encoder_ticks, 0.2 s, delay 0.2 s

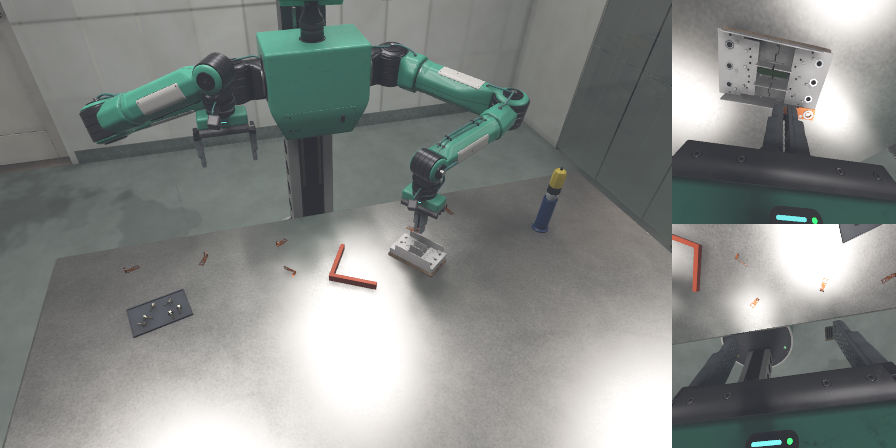R joints 95 59 -65 116 -73 115 -119, 470 -301 338, 0 0 -100, 0 -100 0, 110. L joints 83 42 -90 106 83 -87 11, 563 181 83, 0 0 -100, -80 -60 0, 4. Torso joints 556. Base. Camera 1457 -287 943, -74 19 -65, 25 97 -1
3134,2718,1311,3367,1214,3358,699,110,2987,2528,1027,3252,2992,1059,2171,4,556,0,0,2048

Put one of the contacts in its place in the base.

3134,2718,1311,3367,1215,3358,699,110,2977,2520,1023,3249,2984,1070,2170,4,556,0,0,2048
